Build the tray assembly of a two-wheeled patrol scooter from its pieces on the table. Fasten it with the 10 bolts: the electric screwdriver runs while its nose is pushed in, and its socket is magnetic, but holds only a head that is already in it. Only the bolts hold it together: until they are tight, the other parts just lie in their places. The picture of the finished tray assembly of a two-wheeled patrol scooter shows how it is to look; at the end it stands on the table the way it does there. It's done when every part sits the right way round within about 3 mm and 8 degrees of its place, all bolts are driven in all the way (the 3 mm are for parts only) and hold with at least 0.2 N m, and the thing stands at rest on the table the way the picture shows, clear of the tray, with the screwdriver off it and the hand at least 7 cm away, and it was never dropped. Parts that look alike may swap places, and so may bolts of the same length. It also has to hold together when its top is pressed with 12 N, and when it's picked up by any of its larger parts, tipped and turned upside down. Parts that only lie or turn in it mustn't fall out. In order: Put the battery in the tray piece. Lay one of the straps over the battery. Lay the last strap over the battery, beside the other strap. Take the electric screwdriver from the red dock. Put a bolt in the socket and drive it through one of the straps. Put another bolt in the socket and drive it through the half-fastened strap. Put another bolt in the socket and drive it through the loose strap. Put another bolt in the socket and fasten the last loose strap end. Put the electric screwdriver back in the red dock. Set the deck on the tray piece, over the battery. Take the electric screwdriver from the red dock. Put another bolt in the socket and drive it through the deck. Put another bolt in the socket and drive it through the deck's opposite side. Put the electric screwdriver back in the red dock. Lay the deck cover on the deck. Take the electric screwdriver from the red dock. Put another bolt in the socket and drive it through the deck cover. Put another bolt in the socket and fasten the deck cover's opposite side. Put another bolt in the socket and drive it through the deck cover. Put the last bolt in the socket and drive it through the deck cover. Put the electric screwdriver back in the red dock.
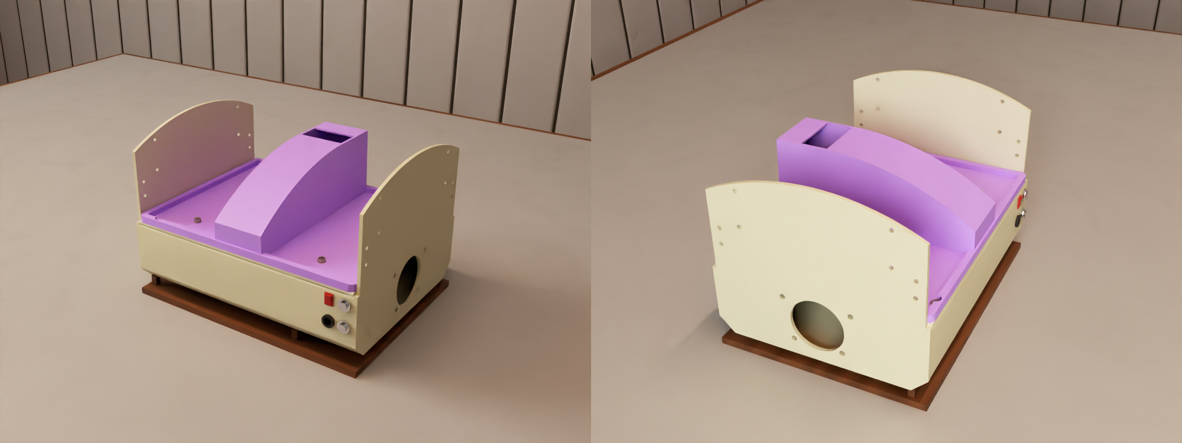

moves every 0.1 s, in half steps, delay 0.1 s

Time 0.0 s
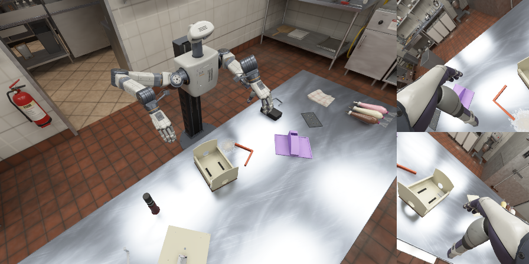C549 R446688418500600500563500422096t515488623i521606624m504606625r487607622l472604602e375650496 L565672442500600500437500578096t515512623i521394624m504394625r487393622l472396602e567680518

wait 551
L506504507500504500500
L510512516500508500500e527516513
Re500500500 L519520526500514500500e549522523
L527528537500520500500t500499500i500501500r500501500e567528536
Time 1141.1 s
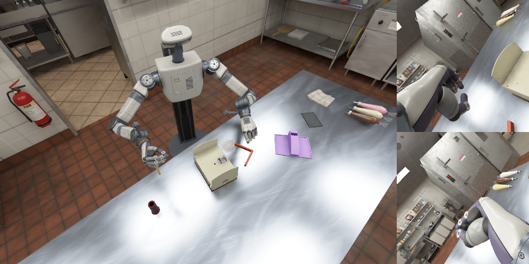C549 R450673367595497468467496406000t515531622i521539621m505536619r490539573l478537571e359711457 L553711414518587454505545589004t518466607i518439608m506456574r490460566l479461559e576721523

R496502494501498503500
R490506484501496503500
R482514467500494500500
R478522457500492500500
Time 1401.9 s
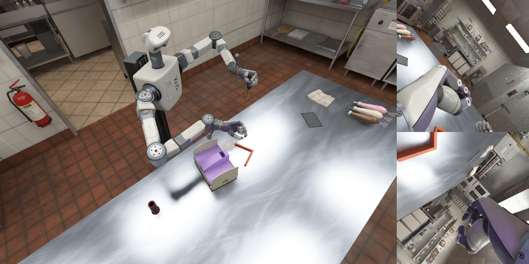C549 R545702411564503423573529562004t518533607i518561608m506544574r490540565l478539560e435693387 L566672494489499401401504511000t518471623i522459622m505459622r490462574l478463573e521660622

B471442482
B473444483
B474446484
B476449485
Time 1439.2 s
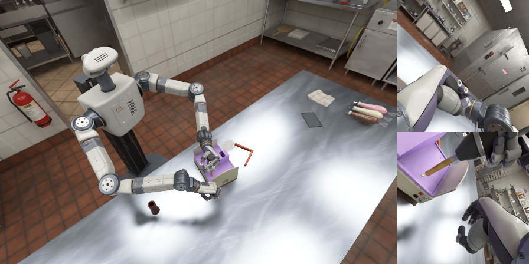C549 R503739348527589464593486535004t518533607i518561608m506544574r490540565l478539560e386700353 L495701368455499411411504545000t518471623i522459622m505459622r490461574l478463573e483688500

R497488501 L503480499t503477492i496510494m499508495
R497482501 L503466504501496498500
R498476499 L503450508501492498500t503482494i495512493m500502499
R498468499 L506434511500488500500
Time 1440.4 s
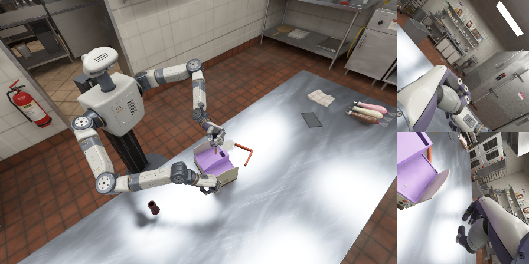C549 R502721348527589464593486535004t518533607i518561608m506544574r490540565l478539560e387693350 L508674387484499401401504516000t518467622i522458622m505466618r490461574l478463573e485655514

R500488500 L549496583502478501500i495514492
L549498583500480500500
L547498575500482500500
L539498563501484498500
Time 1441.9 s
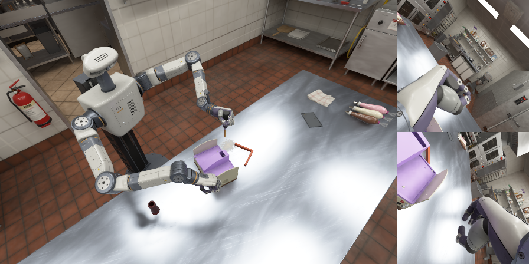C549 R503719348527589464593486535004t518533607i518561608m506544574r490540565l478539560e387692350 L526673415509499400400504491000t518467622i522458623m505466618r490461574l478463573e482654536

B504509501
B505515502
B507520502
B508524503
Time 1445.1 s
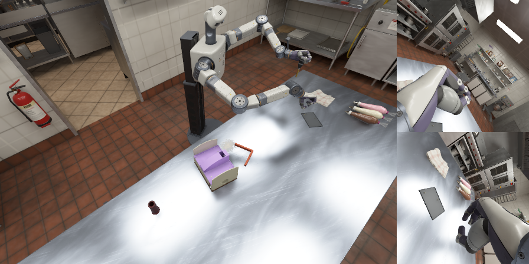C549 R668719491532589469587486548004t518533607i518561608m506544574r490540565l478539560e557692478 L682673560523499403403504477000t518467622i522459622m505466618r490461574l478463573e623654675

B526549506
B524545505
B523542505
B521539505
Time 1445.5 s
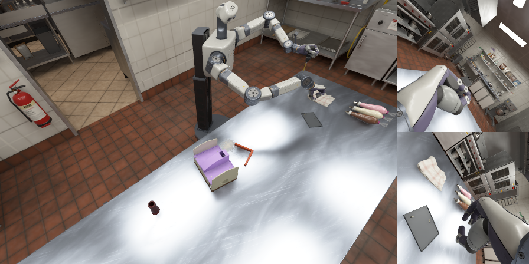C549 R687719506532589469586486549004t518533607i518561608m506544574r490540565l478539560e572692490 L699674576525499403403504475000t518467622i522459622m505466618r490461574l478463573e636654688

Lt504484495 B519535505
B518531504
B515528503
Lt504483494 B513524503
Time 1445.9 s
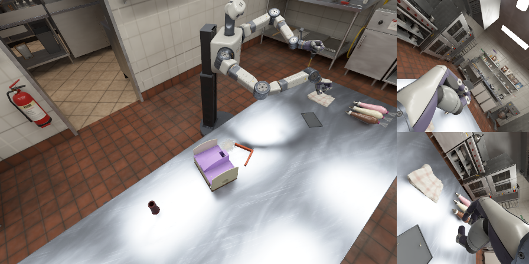C549 R702719520533589470585486551004t518533607i518561608m506544574r490540565l478539560e588692502 L714674590526499403404504474000t518468622i522459622m505466618r490461574l478463573e649654701

B511520502
B508515502
L496498498502498501500 B507511501
L497498496 B504507501
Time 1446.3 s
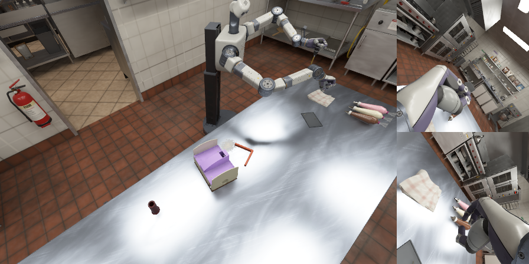C549 R711719528533589470585486551004t518533607i518561608m506544574r490540565l478539560e597692509 L722674598527499404404504473000t518468622i522459622m505466618r490461574l478463573e656654708

hold
hold
hold
hold
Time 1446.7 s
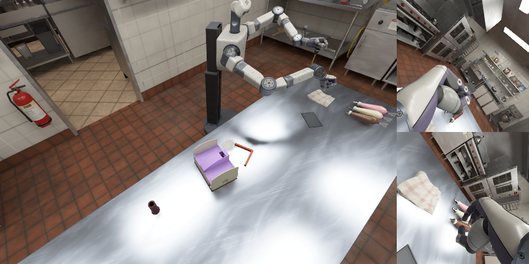C549 R712719529533589470585486551004t518533607i518561608m506544574r490540565l478539560e599692510 L723673599528499404404504472000t518468622i522459622m505466618r490461574l478463573e658653710

hold
hold
hold
hold
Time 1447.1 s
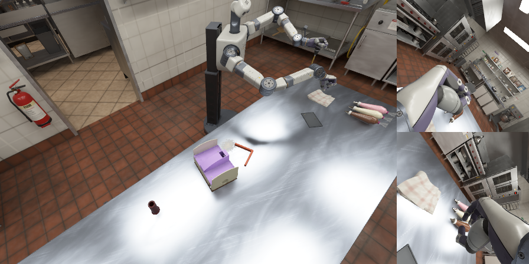C549 R713719529533589470585486551004t518533607i518561608m506544574r490540565l478539560e599692510 L723674599528499404404504472000t518468622i522459622m505466618r490461574l478463573e658653710

hold
L500498500
hold
Li494516490
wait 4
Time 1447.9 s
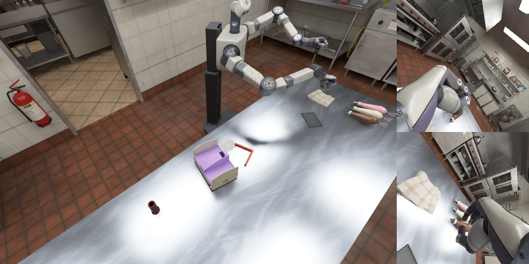C549 R712719529533589470585486551004t518533607i518561608m506544574r490540565l478539560e599692510 L723673599528499404404504472000t518468622i521459622m505466618r490461574l478463573e658653710

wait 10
R499504497502506501500 Li493517489
R498508495503512499500
R496516489504520500500
R492522483509530500500
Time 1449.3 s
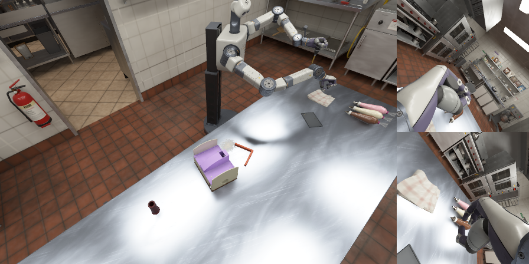C549 R712720528531590469588485546004t518533607i518561608m506544574r490540565l478539560e598693511 L723673599528499404404504472000t518468622i522459622m505466618r490461574l478463573e658653710

R490530480513540500500
R487536476515550501500
R486540473518556500500
R489542473518556500500
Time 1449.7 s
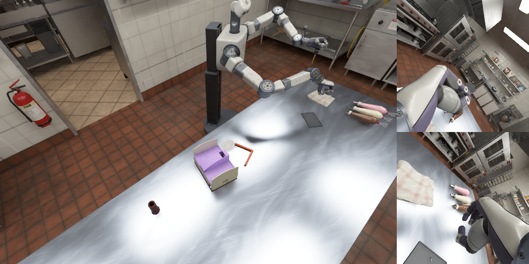C549 R709728524521593470597482514004t518533607i518561608m506544574r490540565l478539560e597697511 L723673599528499404404504472000t518468622i522459622m505466618r490461574l478463573e658653710

R489542471518556500500
R489540473518558500500
R487542472517558501500e510514520
R486540469517558501500
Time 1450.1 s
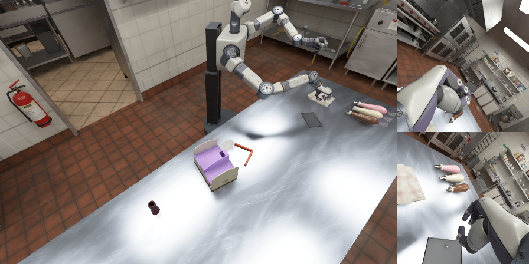C549 R707737518510597478594483469004t518533607i518561608m506544574r490540565l478539560e598703515 L723673599528499404404504472000t518468622i522459622m505466618r490461574l478463573e658653710

R485540466518558500500
R485544466518556500500
R487544467517556501500
R488542470515552501500
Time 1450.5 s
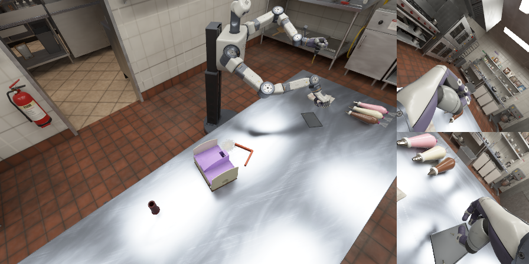C549 R703747511502599489572491431004t518533607i518561608m506544574r490540565l478539560e601706520 L723673599528499404404504472000t518468622i522459622m505466618r490461574l478463573e658653710

R488540474513544500500
R489538477511536501500
R493536486509526500500
R496530494504516500500
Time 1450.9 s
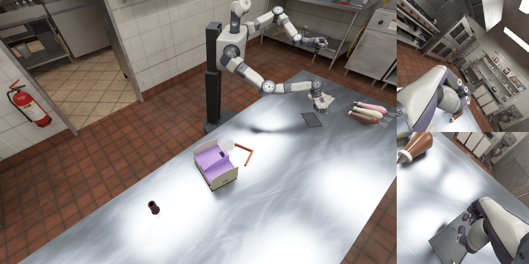C549 R701755506500600499547499411004t518533607i518561608m506544574r490540565l478539560e605707526 L723673599528499404404504472000t518468622i522459622m505466618r490461574l478463573e658653710

R498524499
R497516501 Lt504484495
R497508501500500500500
hold
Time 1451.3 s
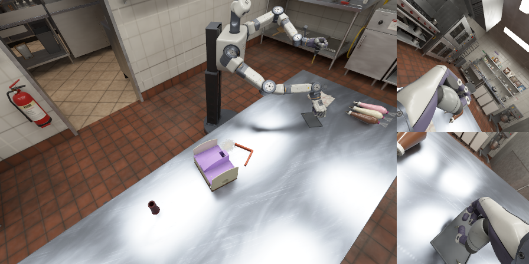C549 R700760505500600500542500409004t518533607i518561608m506544574r490540565l478539560e606708528 L723673599528499404404504472000t518468623i522459622m505466618r490461574l478463573e658653710

R500500500 Lt504483494
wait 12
Li493517489
hold
hold
hold
R499506502
R499512502500502500500
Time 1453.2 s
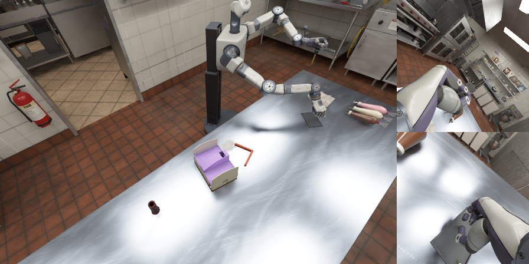C549 R700760505500600500542500409004t518533607i518561608m506544574r490540565l478539560e606708528 L723673599528499404404504472000t518468623i521459622m505466618r490461574l478463573e658653710

R497522501
R496526498498502499500
R497524496
R497518496
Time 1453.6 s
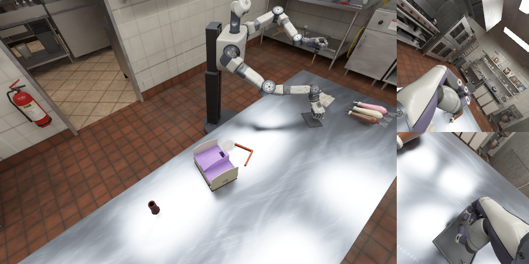C549 R700765505500600500541500409004t518533607i518561608m506544574r490540565l478539560e606709530 L723673599528499404404504472000t518468623i521459622m505466618r490461574l478463573e658653710

R498514499
R498510499
R499506502
R499504502
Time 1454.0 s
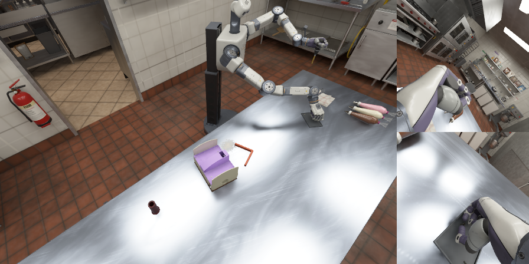C549 R700768505500600499541500409004t518533607i518561608m506544574r490540565l478539560e606710531 L723673599528499404404504472000t518468623i521459622m505466618r490461574l478463573e658653710

hold
hold
hold
hold
Ri499500500
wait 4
Rt500505500i501495501
hold
Ri501495500
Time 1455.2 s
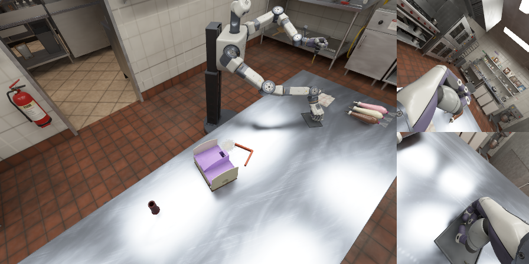C549 R700768505500600499541499409001t518535607i518559608m506544574r490540565l478539560e606710531 L723673599528499404404504472000t518468623i521459622m505466618r490461574l478463573e658653710

Ri500495500
Ri500495500
Rt500501500i500496500
Rt500503500
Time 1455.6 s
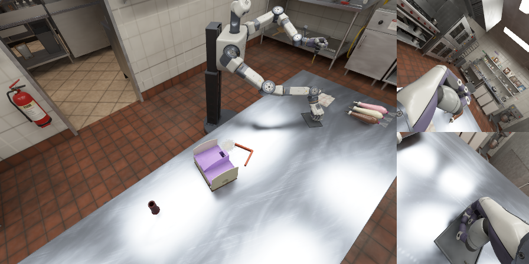C549 R700768505500600499541499409000t518538607i519553608m506544574r490540565l478539560e606710531 L723673599528499404404504472000t518468623i521459622m505466618r490461574l478463573e658653710

Rt500504500
Rt500500499
Rt500500499i500498499m500500499r500501499l501500499
Rm500500498r500501498l501501498
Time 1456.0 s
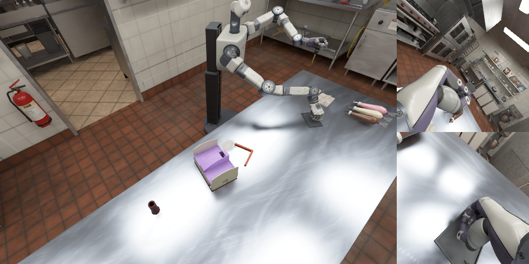C549 R700768505500600499541499409000t518539607i519552608m506544574r490540565l478539560e606710531 L723673599528499404404504472000t518468623i521459622m505466618r490461574l478463573e658653710

Rt500501499m500500497
R500498500i500498499r500500498l500501498
R499492502m500500498
R501486503l500500499
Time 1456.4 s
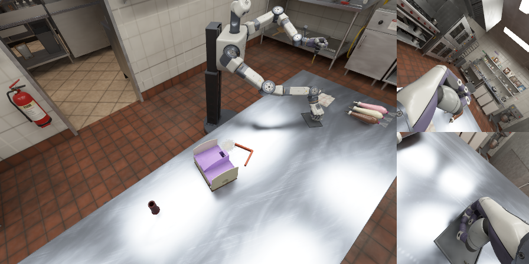C549 R700768505500600500541500409000t518539606i519552608m506544571r491540563l479540557e606710531 L723673599528499404404504472000t518468623i521459622m505466618r490461574l478463573e658653710

R500480500
R500476500
R500476500e499488488
R500478500
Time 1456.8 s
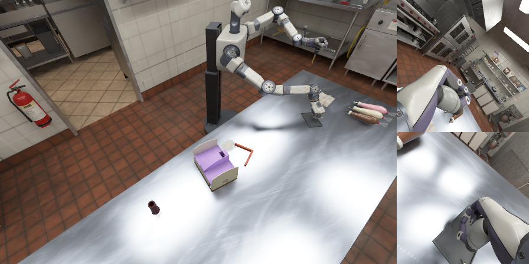C549 R700764506500600500541500409000t518539606i519552608m506544570r491540563l479540557e606710530 L723673599528499404404504472000t518468623i521460622m505466618r490461574l478463573e658653710

R498484499
R497490501
R498496499
hold
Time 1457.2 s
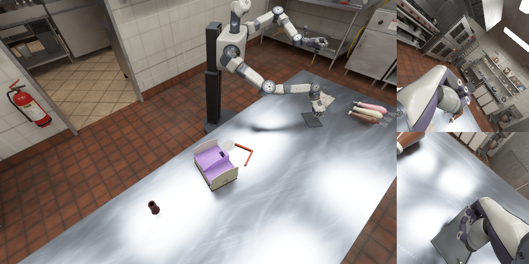C549 R700761506500600499541499409000t518539606i519552608m506544570r491540563l479540557e605708528 L723673599528499404404504472000t518468623i521460622m505466618r490461574l478463573e658653710

hold
hold
Lt504483495
hold
hold
hold
hold
hold
Lt504482494
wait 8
Ri500498499
hold
hold
Rt500502500
hold
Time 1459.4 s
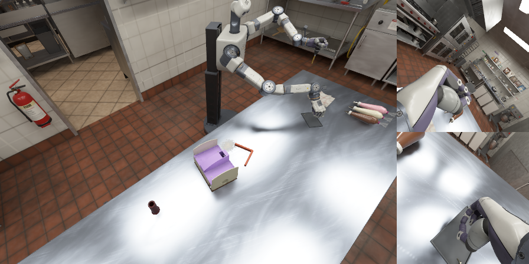C549 R700761506500600500541500409000t518538606i519551608m506544570r491540563l479540557e605708528 L723673599528499404404504472000t518469623i521460622m505466618r490461574l478463573e658653710

hold
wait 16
R497498501499498502500 L497500496501502503500
R496498505495494502500 L495502491498504504500
R491496509489488504500 L491504482497506507500
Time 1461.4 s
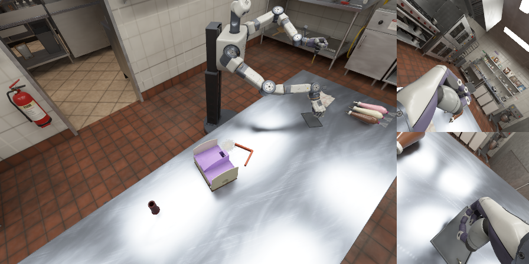C549 R699761506499600499542500409000t518539607i519552608m506544570r491540563l479540557e605708528 L723674599527499404404503473000t518469623i521460622m505466618r490461574l478463573e658653710

R487494514483482508500 L484508473494512513500
R483490517477474511500 L477508460491516518500
R477488520471466515500 L473510450490520522500
R474486523466462517500 L468512441486524524500
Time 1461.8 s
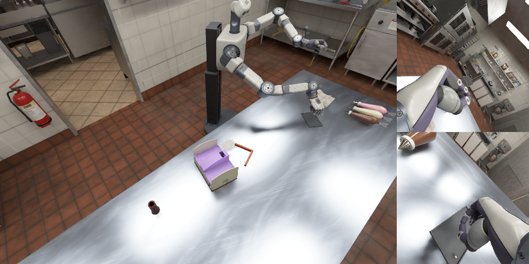C549 R696759508494598484557490418000t518539607i519552608m506544570r491540563l479540557e601711524 L719675591518495402402491483000t518469623i521460622m505466618r490461574l478463573e660656706

R471484524465460519500 L468512436485524526500
R470484526465460519500 L466512436485526526500
R468488525465460519500 L467512438485526526500
R468490525462458520500e477492469 L465514437485526526500
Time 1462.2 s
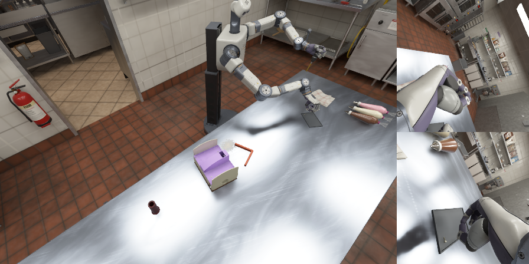C549 R690756512491591459577481440000t518539607i519552608m506544570r491540563l479540557e597712520 L712677579503486401404474501000t518469623i521460622m505466618r490461574l478463573e662661701

R468490525462458520500 L465514433485524526500
R468488527465460519500 L463516432487524527500
R466488526465460519500 L463516432485526526500
R465488528463458518500 L463516432485526526500
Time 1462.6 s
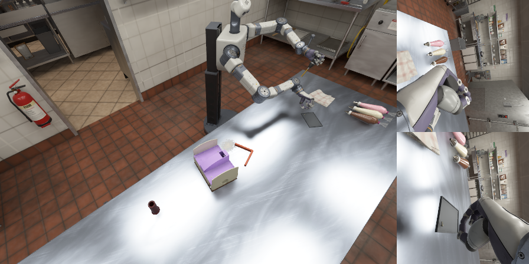C549 R684753517496574433594480473000t518539607i519552608m506544570r491540563l479540557e591710513 L704680565488474404413456522000t518469623i521460622m505466618r490461574l478463573e665671693

R465490528463458518500 L465516437485526526500
R464490525465460519500e481478471 L465514439485526526500
R463490522465460519500 L464518436485524526500
R464488521465460519500 L461518433485524526500
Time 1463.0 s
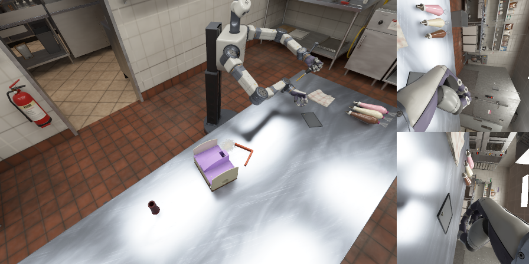C549 R676749523514550415599493512000t518539607i519552608m506544570r491540563l479540557e585705505 L695684549476457413432443547000t518469623i521460622m505466618r490461574l478463573e664693678

R465488519465460519500 L462518431485524526500
R465486519463460518500 L463516434485524526500
R466488520466462517500e479468475 L464516436485524526500
R472490518468466516500 L467514443487522523500
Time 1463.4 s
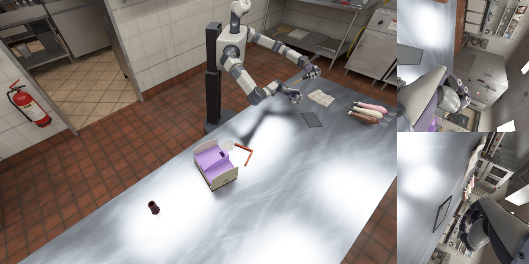C549 R670746526533531411592511538000t518539607i519552608m506544570r491540563l479540557e580702501 L687687536471444422451439562000t518469623i521460622m505466618r490461574l478463573e660705666

R476490513473470514500 L473510450489518519500
R482494509481478511500 L482506463491512514500
R488496507488486507500 L485504475495508511500
R493498506492492503500 L492502489497504505500
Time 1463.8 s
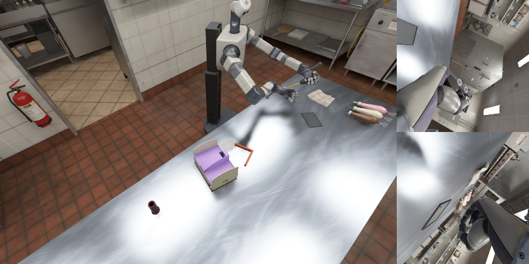C549 R665744529550518415580529553000t518539607i519552608m506544570r491540563l479540557e576696496 L682689526469433432469440574000t518469623i521460622m505466618r490461574l478463573e653712651

R497498501 L497500496501502503500
hold
hold
L498498499500500500500
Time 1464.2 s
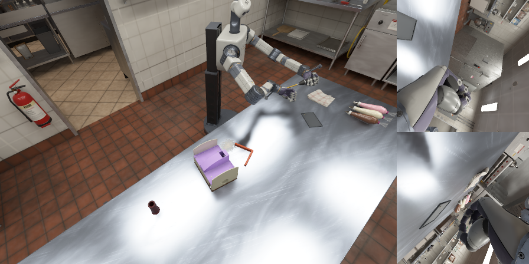C549 R664743530553516416577532555000t518539607i519552608m506544570r491540563l479540557e576696496 L681690525470432434473439575000t518469623i521460622m505466618r490461574l478463573e652713649

hold
R499500502
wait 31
Li494516490
hold
hold
hold
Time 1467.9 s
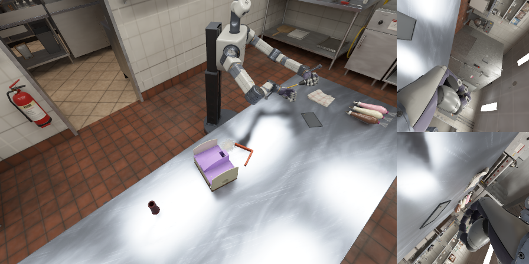C549 R664743530552516416577532555000t518539607i519552608m506544570r491540563l479540557e576696496 L680689524470431434473440575000t518468623i521460622m505466618r490461574l478463573e652713649

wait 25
L502496501503498499500
L505494504504494495500
L508490506510486489500
L513486506514478484500
L514482507517470477500
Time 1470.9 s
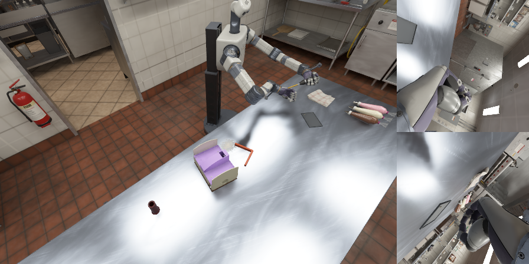C549 R664743530552516416577532555000t518539607i519552608m506544570r491540563l479540557e576696496 L682689525470435430466439571000t518468623i521460622m505466618r490461574l478463573e653712652

L514482507523462471500
L510484507526456468500
L507488508527454466500e541362511
L504494511527454466500e522378491
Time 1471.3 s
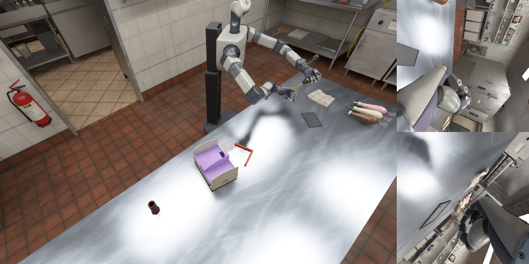C549 R664743530552516416577532555000t518539607i519552608m506544570r491540563l479540557e576696496 L684686526480452415437440549000t518468623i521460622m505466618r490461574l478463573e662694658

L497500507527452466500
L489504504527452466500
L481510498526456468500
L478516496524462472500
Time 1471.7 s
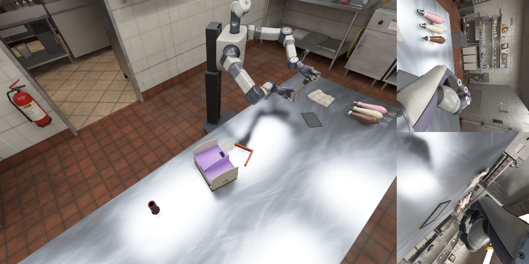C549 R664743530552516416577532555000t518539607i519552608m506544570r491540563l479540557e576696496 L685687528505474404410457507000t518468623i521460622m505466618r490461574l478463572e664671651

L478522494519468478500
L479526492514478484500
L483528490509486491500
L487524490504492495500
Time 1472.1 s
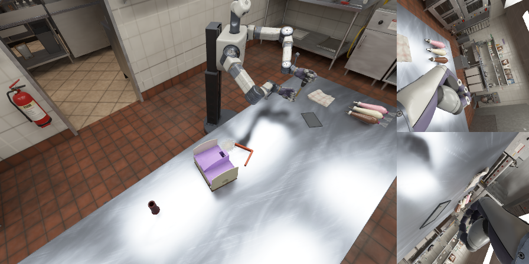C549 R664743530552516416577532555000t518539607i519552608m506544570r491540563l479540557e576696496 L682692527520483404405471485000t518468623i521460622m505466618r490461574l478463572e662670643

L493518492
L495510496
R500498500 L499504497
L498502499
